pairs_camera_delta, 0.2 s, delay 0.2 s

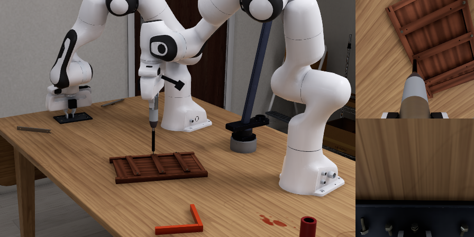R -475 -14 2488, -2 95 31, 86 -14 49, 2. L -85 -57 1978, -1 95 30, -19 30 -94, 32. Camera 774, 2 -95 -31

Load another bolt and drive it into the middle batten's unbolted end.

R: position x=+0 y=+0 z=+0 grip=-2 | L: position x=+0 y=-4 z=-2 rotation rx=+0.1 ry=+0.0 rz=-0.1 grip=-32
